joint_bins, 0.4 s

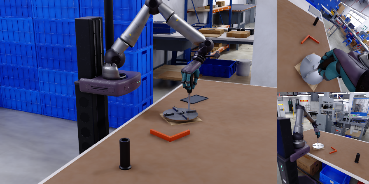R joints -37 38 -23 91 -17 81 138, 479 45 163, -1 -8 -100, -44 -89 7, 19, tips 15 31 123, 23 62 124, 7 67 124, -10 43 56, -22 42 50. Torso joints 634. Base. Camera 1046 -1686 682, -43 86 -29, 90 44 -1

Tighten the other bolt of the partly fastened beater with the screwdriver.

128 127 128 128 128 130 128 11 128 128 128 128 128 128 128 128 128 128 128 128 128 128 128 128 128 128 128
